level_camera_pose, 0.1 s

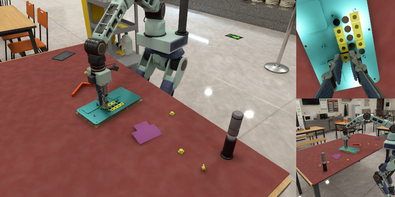R -219 618 877, 0 100 0, 74 0 -67, 19. Base. Camera 671, 0 56 83, 100 1 0
R445655469500600500574500433019 B500500500

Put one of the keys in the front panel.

R445656469500600500574500433013
